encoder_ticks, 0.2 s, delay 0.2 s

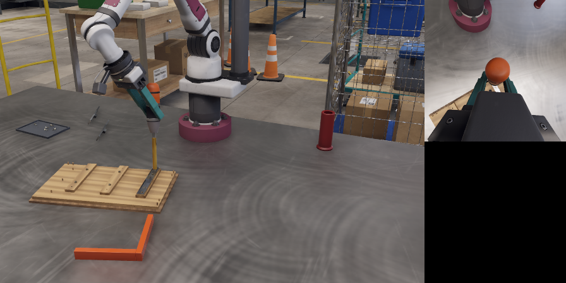R joints 9 29 102 -15 92 155, 299 3 928, -41 27 -87, 32 94 15, 34. Camera 1176 582 1318, -82 -39 -41, -42 91 -1
2151,2375,3203,1875,3095,3806,34

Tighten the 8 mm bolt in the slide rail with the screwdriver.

2135,2413,3146,1841,3156,3819,24
